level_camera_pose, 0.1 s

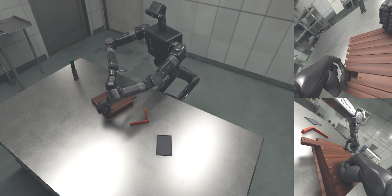R -253 1021 1148, -1 93 -36, -7 -36 -93, 0, tips 34 68 98, 21 43 63, 5 40 64, -10 38 59, -22 37 55. L -288 1015 942, 0 100 0, 98 0 -21, 0, tips 17 -38 106, 22 -53 108, 6 -45 65, -10 -42 58, -22 -41 53. Base. Camera 1059, 0 68 73, 100 -1 0
R437755537499593464493464407000t500500500i500500500m500500500r500500500l500500500 L428754486500600500598500479000t500500500i500500500m500500500r500500500l500500500 B500500500

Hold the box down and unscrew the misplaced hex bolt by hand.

R436760538498594466493466406000t499489510i500499500r500500501 L428754485501600500598500479000t502489494i499510494m500500499r500500499l500500499
